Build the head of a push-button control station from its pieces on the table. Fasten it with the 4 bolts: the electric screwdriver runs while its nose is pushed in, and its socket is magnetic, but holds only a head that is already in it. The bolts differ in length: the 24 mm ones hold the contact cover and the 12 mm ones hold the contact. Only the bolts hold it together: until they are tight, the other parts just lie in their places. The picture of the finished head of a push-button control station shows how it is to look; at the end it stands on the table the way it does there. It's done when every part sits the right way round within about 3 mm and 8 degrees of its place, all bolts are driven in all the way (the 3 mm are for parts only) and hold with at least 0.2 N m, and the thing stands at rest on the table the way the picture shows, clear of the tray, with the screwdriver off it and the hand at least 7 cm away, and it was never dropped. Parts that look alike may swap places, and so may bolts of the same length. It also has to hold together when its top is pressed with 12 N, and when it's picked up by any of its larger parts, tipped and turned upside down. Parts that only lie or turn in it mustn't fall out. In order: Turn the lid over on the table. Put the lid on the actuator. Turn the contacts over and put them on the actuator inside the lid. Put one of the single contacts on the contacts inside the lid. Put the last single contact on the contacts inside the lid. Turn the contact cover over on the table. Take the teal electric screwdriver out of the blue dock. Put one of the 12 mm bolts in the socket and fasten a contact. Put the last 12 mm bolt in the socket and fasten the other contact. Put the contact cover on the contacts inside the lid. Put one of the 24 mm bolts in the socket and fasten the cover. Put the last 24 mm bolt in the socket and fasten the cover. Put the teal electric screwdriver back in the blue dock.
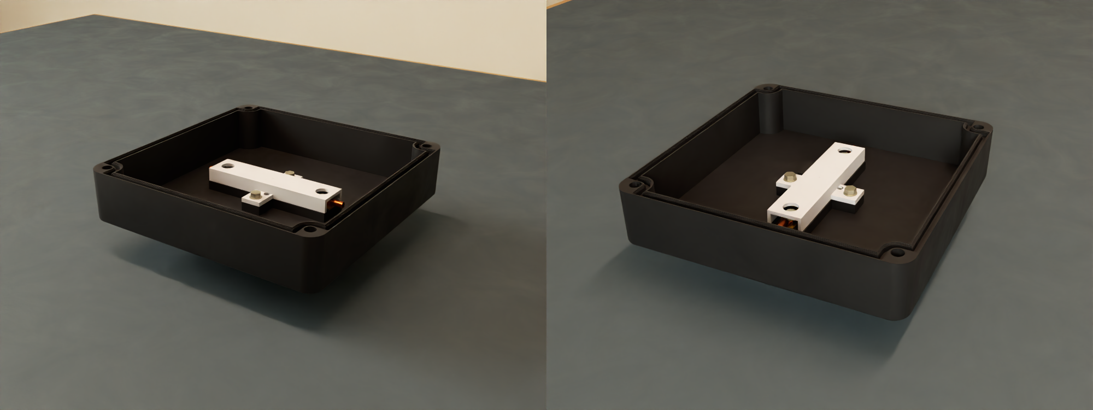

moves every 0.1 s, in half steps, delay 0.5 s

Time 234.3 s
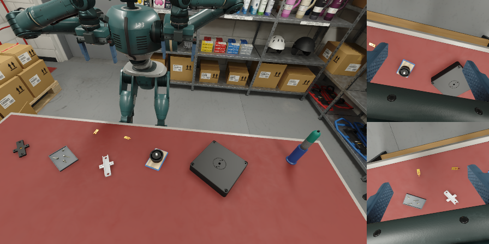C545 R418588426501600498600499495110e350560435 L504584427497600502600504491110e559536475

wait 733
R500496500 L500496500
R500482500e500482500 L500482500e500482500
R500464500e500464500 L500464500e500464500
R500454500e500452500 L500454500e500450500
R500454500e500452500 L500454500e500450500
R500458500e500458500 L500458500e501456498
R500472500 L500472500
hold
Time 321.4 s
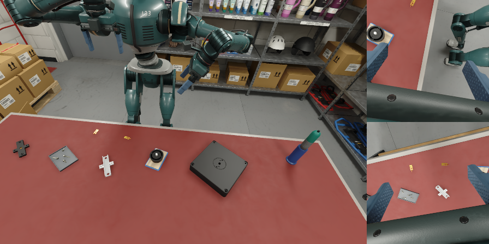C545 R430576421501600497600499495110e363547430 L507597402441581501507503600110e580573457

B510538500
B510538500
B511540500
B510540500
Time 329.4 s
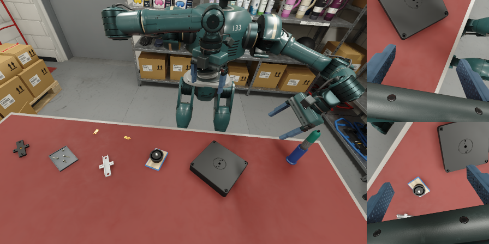C545 R528591384506600492565490425098e452546401 L591613358450586508484481597081e663580409

R507556479505584485492 L459554465519476486500
R507556479507584483500e499524497 L453562458521472483500
R507556479508584482500 L452568451522470479500
R507554479509584480500 L448570449522468479500
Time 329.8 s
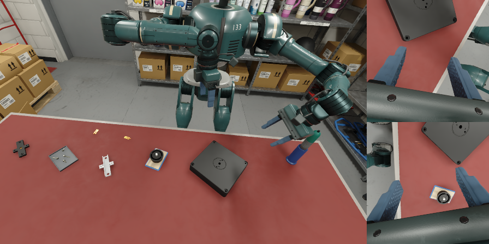C545 R531602379510599489510488401070e450550400 L585621353455588512471473592062e656582401

R507554479511582481500 L449568452520468478500
R507554479511582479500 L459562463516474483500
R507554479511582479500 L470554474510482487500
R504554480512582477500 L484544487505490493500
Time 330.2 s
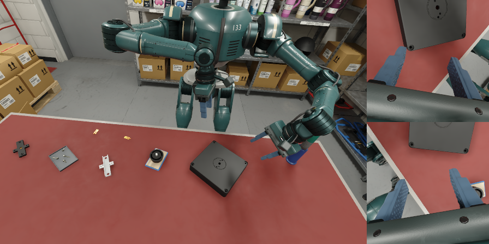C545 R533614375515598487451495413062e450555400 L575633344463591518451464579062e641586391

R504552480512580477500e497538503 L493534495
R504552480513580475500 L501520498
R506552481516580474500 L500508500
R505552483516578474500
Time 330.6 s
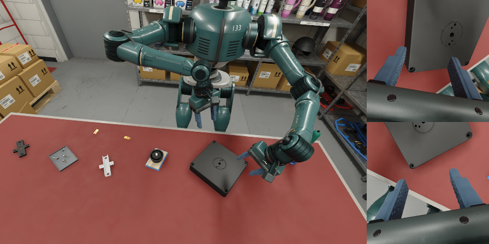C545 R535625369520597484411511456062e449564399 L566646335471593524433462563062e621588384

R504548482515574476500
R505546485513560480500e502540505
R503544488509544484500
R502538494506526492500
